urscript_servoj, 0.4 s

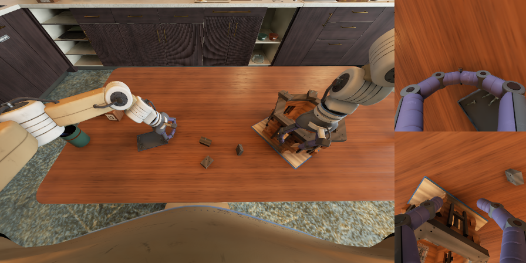R joints 124 51 -125 123 -72 12 90, 330 -340 172, 0 0 -100, 38 92 0, 48, tips 0 -33 146, 0 32 147. L joints 70 28 -81 89 -61 -20 120, 463 111 52, 26 -35 -90, -88 29 -37, 0, tips 0 7 129, 0 -5 130. Torso joints 483. Base. Head 0 55. Camera 95 -1 581, 57 0 -82, 0 -100 0
servoj([2.1704, 0.8974, -2.1845, 2.1467, -1.2575, 0.2123, 1.5637]) # right
rq_move(157) # right
set_thumb([0.000, -0.033, 0.146]) # right
set_index([0.000, 0.032, 0.147]) # right
servoj([1.2208, 0.4831, -1.4188, 1.5587, -1.0582, -0.3467, 2.0881]) # left
rq_move(255) # left
set_thumb([0.000, 0.007, 0.129]) # left
set_index([0.000, -0.005, 0.130]) # left
set_torso([0.483])
set_base([0.000, 0.000, 0.0000])
set_head([-0.0001, 0.9611])

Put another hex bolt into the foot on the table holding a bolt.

servoj([1.1099, 0.5006, -1.3546, 1.6506, -0.9328, -0.4405, 2.2414]) # left
rq_move(254) # left
set_thumb([0.000, 0.004, 0.128]) # left
set_index([0.000, -0.001, 0.128]) # left
set_base([0.000, 0.000, 0.0003])
set_head([0.0015, 0.9611])
